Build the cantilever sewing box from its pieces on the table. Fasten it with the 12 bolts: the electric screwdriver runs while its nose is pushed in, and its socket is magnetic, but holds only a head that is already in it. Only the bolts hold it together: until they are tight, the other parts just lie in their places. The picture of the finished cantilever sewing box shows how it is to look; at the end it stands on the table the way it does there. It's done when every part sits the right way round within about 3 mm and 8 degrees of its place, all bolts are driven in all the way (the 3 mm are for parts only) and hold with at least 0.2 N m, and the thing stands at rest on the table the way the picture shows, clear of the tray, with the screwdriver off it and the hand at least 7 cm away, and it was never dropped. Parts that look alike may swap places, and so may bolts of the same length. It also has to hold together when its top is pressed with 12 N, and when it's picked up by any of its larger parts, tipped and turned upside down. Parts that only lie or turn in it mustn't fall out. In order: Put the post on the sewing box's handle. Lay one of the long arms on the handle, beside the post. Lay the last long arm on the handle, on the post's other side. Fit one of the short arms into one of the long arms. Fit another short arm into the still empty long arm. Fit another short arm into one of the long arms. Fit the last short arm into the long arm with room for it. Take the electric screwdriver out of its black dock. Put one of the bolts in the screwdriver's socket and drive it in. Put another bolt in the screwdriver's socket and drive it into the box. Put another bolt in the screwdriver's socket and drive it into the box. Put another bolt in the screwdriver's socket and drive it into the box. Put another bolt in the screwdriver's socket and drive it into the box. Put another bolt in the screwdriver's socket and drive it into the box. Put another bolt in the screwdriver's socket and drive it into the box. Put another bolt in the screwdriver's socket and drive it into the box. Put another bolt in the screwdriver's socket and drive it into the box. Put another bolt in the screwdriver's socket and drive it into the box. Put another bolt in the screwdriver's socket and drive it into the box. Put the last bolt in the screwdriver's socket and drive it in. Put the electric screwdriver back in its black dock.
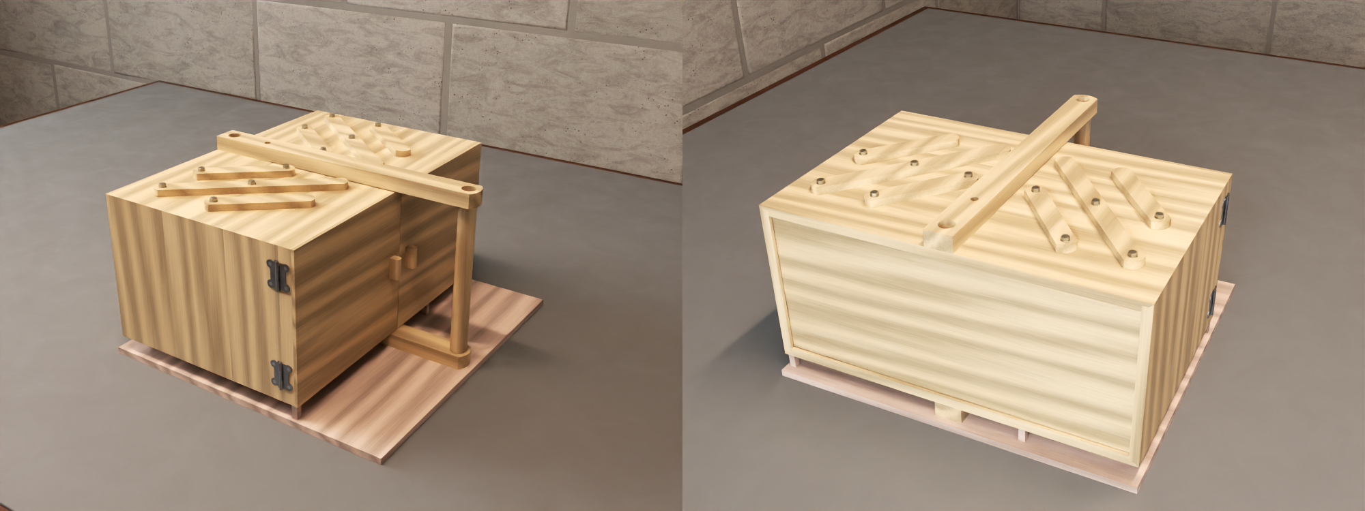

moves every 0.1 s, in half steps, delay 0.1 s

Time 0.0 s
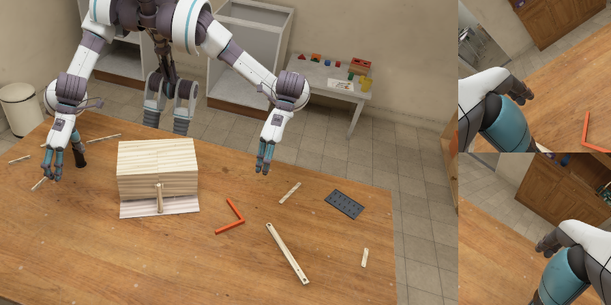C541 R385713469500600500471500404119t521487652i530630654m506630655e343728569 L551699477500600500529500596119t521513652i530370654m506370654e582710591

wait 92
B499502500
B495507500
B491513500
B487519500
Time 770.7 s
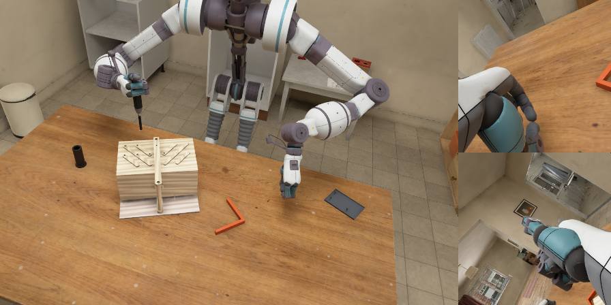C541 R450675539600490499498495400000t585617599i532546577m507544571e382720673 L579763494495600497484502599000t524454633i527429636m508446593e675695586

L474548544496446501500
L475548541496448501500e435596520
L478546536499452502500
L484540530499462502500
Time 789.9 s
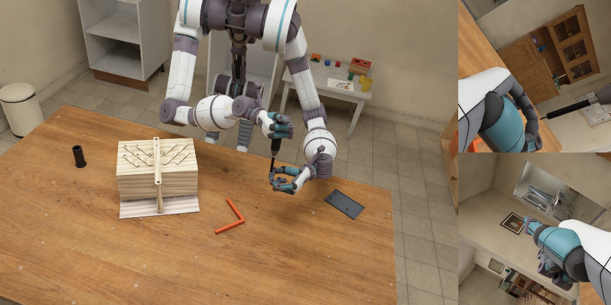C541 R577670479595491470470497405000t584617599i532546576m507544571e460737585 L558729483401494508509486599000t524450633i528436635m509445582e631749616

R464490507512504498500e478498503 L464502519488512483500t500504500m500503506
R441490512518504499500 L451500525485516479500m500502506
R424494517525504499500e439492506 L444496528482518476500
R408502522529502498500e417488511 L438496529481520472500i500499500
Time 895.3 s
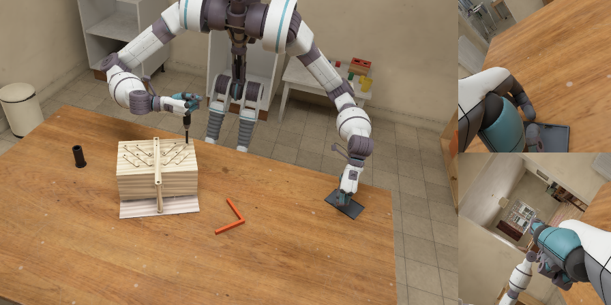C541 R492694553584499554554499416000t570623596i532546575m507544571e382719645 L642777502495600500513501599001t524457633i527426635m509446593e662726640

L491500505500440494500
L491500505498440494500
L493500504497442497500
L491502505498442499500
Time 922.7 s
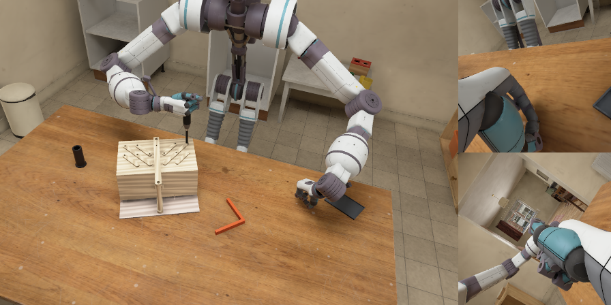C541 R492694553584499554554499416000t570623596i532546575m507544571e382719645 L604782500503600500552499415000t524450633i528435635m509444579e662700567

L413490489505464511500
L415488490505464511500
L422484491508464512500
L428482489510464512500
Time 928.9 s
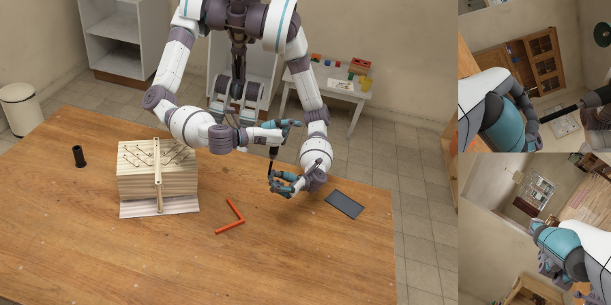C541 R569675497566497575575499434000t570623596i532546575m507544571e448709562 L557729482405469510510503599000t524450633i528435635m509444579e633748613

R505502503
R507500502
R507500502
hold
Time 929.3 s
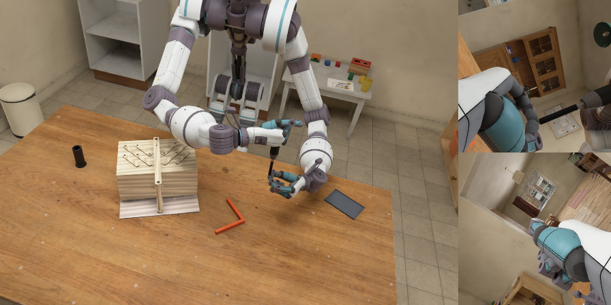C541 R570675498566498576576499434000t570623596i532546575m507544571e448709562 L557729481405469510510503599000t524450633i528435635m509444579e633748613

R502500501
hold
hold
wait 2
L501498502503500495500
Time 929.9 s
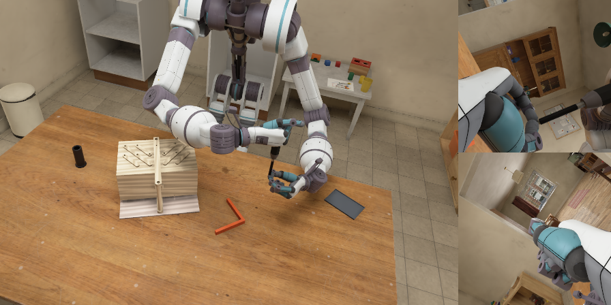C541 R570675498566498575575500434000t570623596i532547575m507544571e449709562 L557729481405469510510503599000t524450633i528435635m509444579e633748613

R498500501 L501498502507500489500
L503498503509500483500
R498498501 L505496503511500480500
R501498498500508500500 L503496503509500483500
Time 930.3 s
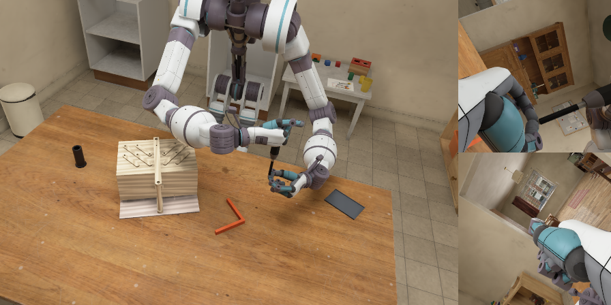C541 R570675498566498575575500434000t570623596i532546575m507544571e448709562 L557729482403477509510498600000t524450633i528435635m509444579e639744613

R508500493500522500500 L502498501507500488500
R512502490500534500500 L501500502505500490500
R513500488498540501500e458520527
R513498488498542499500 Lt500497498
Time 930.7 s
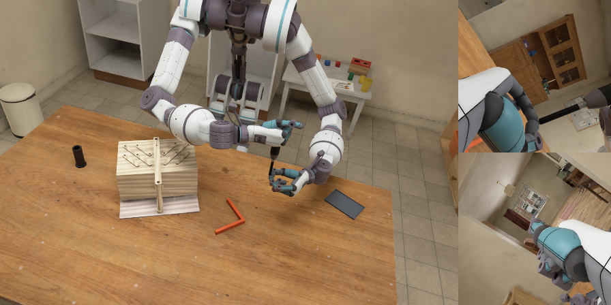C541 R572675495577498564564500423000t570623596i532546575m507544571e445712565 L558729482401485508509492599000t524450633i528435635m509444579e649737612

R512500486499544498500e452504521 Lm500500501
R509500489499536498500 Lt500496498
hold
R502502499500506500500
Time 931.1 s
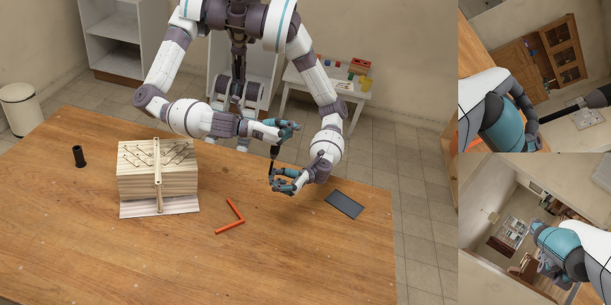C541 R575675492591497542542499409000t570623596i532547575m507544571e436713569 L558729482401485508509492599000t524450633i528435636m509444580e650736612

hold
hold
hold
hold
R499498502500494500500
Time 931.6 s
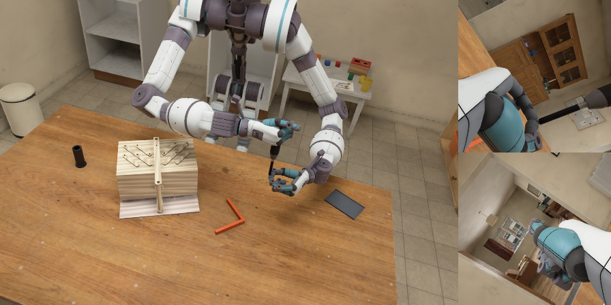C541 R575675492591498541541499409000t570623596i532546575m507544571e435712569 L558729482401485508509492599000t524450633i528434636m509444580e650737612

R496498507500478500500
R491498511500464500500 L502498499499500498500
R487498512500460500500
R485498513500458500500 L502498499501500498500
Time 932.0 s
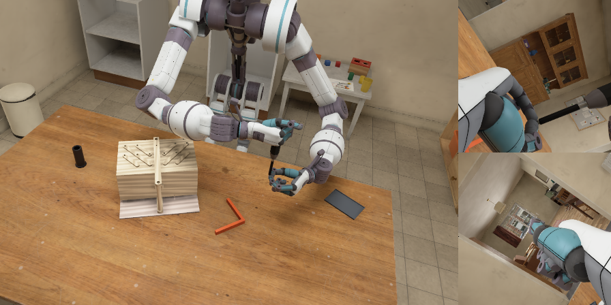C541 R574675494583498555555499417000t570623596i532547575m507544571e440713568 L558729482401486508509492599000t524450633i528434636m509444580e650736612

R483498514500458500500 Li501504498
R481496512500456500500e542468466 Lt501497499
R483496512500456500500 Li500503499
R482496510498456501500e540450459 Lm500500501
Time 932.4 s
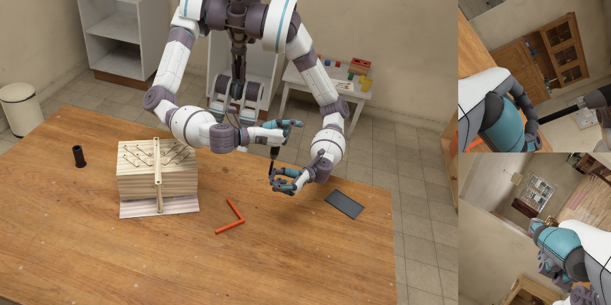C541 R569675498564497577577500436000t570623596i532547575m507544571e448710562 L558729482401486508509491599000t524450633i528435635m509444580e651735612

R482498510498458501500e530432453
R481496508498458501500e527416450 Li501503498m500501502
R478496505498456501500e537408451 L500498500501500498500
R482496501498464501500e538420459 L501500502503500495500
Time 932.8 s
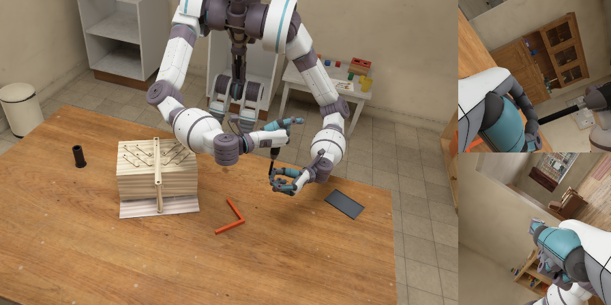C541 R565675500540497592592499460000t570623596i532547575m507544571e455698554 L558729482401486508509491599000t524450633i528435636m509445581e651735612

R490498501498480501500e518448476 L502500501504500493500
R496498501e502470487 L501500502503500491500t501496498i500504498m500499499
R496494501e493480492 L499498502503500491500t500497499i500503498
R496488501e492478494 L498496501501500491500
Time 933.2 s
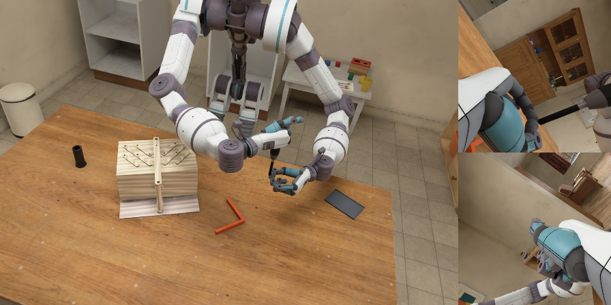C541 R562675501528497596596500472000t570623596i532547575m507544571e458687549 L558729482401491508509488599000t524449632i528436635m509445581e655731610

R499486502e492478494 L500500500i501503498
R501482502e491476492
R502478501e491476490
R500480500 Lm500500499
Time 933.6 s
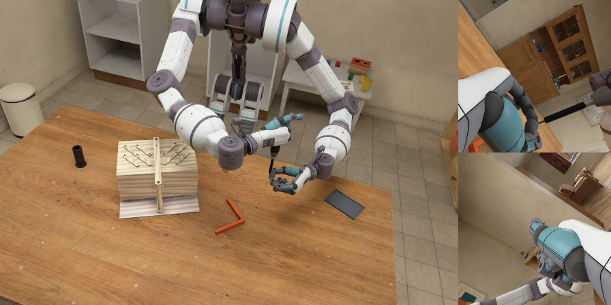C541 R562672501528497596596500472000t570623596i532547575m507544571e457683548 L558729482400494508508487599000t524449632i528436635m509444581e658728609

R500484500
hold
hold
hold
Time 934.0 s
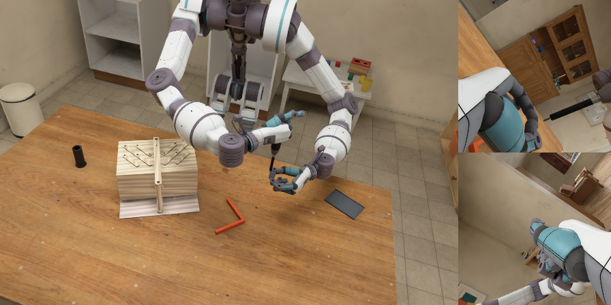C541 R562670501528497596596499472000t570623596i532547575m507544571e456681547 L558729482400494508508487599000t524449632i528436635m509444580e659728609

hold
hold
hold
hold
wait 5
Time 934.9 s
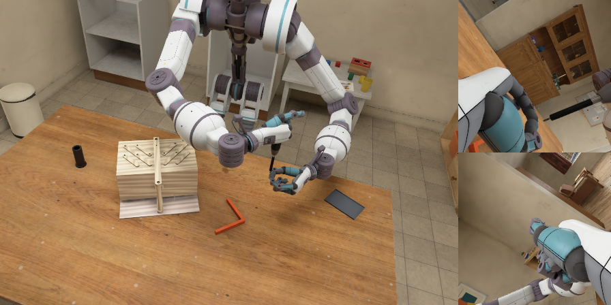C541 R562670501528497596596499472000t570623596i532547575m507544571e456681547 L558729482400494508508487599000t524449632i528436635m509444580e659728609

hold
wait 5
R498498501 L499500502
R497496503e492494500 L495500504499502498500t501500499i500501499m500501503
R490494507499502498500 L488500508496506493500t500503500i499497500m500500507
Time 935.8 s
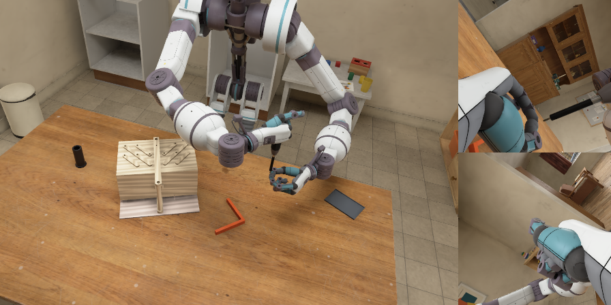C541 R562670501528497596596499472000t570623596i532547575m507544571e456681547 L558729482400494508508487599000t524449632i528436635m509444580e659728609

R476498516501506496500e460528519 L476498511492510488500t500505501i499494500m500500507
R456506526503512495500e436564538 L465500517488512483500m500500508
R433514539505520494500e412594562 L454500520485516477500m500500503
R414518547504526493500 L447500525482518474500m499501505
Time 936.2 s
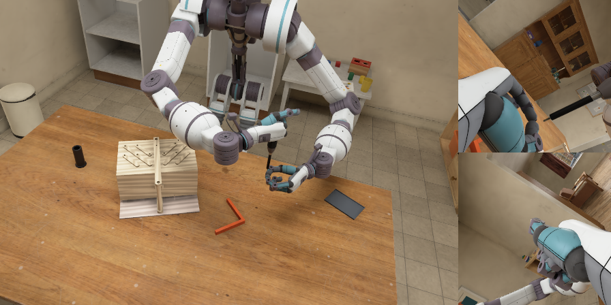C541 R558670504531495595595498468000t570623596i532547575m507544571e448687551 L554730485401502513513491599000t524453633i527431635m509445588e660725606

R403520551504532493500 L446498527479520473500
R402520549502534493500e387592610 L446498529479520473500m500500502
R406520548501536496500e408600622 L447496527481520472500m500500501
R409520545501538498500 L449500526481520472500
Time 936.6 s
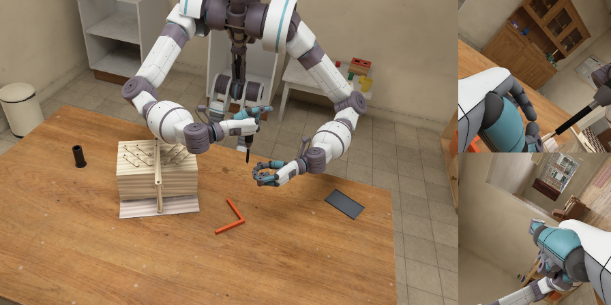C541 R540673513550490586586495449000t570623596i532547575m507544571e425706569 L543730490406523525526502597000t524453633i527430635m508446592e663719598

R408512543500540500500 L449496524481520472500
R409512543501540502500 L447500527481520472500
R411512544499538504500 L446500529481520472500
R417512544500538506500 L447502531481522472500
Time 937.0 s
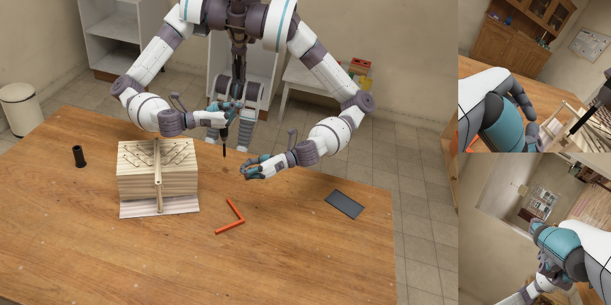C541 R522677521572490568568495427000t570623596i532547575m507544571e405718595 L533731496417545533540508591000t524454633i527430635m508446593e665711586

R422510545500538506500e406482623 L447498531481522472500
R426510546500538506500 L444500530481520472500
R433512541499534509500 L444500530479520473500
R446516535499526509500 L444500530479520473500
